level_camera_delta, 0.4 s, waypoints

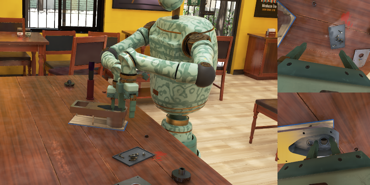R -53 591 1638, 0 100 0, 100 0 -2, 36. L -12 491 1387, 0 100 0, 40 0 -92, 110. Base. Camera 1423, 2 29 96, 100 -8 0

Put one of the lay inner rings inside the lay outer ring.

R501494501500500500500 L500500500
